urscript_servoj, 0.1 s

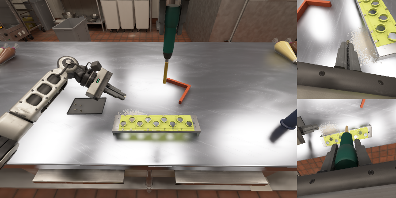R joints 117 14 -90 67 -69 105 -124, 485 -56 329, 2 1 -100, 0 -100 -1, 34. L joints 45 31 -34 78 -83 85 -94, 500 106 77, -6 -81 -59, -88 32 -34, 2. Torso joints 325. Base. Head 0 45. Camera 122 0 440, 71 0 -71, 0 -100 0
servoj([2.0382, 0.2439, -1.5642, 1.1677, -1.2029, 1.8338, -2.1636]) # right
rq_move(176) # right
servoj([0.7794, 0.5408, -0.5923, 1.3569, -1.4513, 1.4786, -1.6346]) # left
rq_move(250) # left
set_torso([0.325])
set_base([0.000, 0.000, 0.0000])
set_head([0.0016, 0.7840])

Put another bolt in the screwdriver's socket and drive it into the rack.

servoj([2.0495, 0.2201, -1.5587, 1.1366, -1.1977, 1.8465, -2.1678]) # right
rq_move(198) # right
servoj([0.6846, 0.4687, -0.5325, 1.3579, -1.3311, 1.3843, -1.4852]) # left
rq_move(245) # left
